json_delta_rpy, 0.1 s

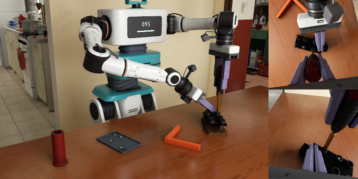R 482 107 62, 21 76 -62, 97 -26 1, 2. L 518 103 179, 0 0 -100, -97 26 0, 32. Base. Camera 1189 -802 480, -78 55 -29, 58 82 0

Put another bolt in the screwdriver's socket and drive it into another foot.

{"right": {"grip": 0.05}, "left": {"position": {"x": -0.2, "y": -0.4, "z": -0.9}, "grip": 0.17}}
